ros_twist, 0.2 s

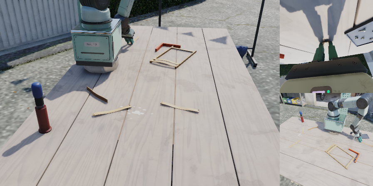R 104 390 19, 15 59 -79, -97 24 0, 18. Camera 402 -1425 634, -11 87 -48, 99 13 0

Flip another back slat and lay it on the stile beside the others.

twist: {linear: {x: 0.015, y: -0.021, z: 0.099}, angular: {x: -0.22, y: 0.01, z: 0.14}}
gripper: {position: 0.013}
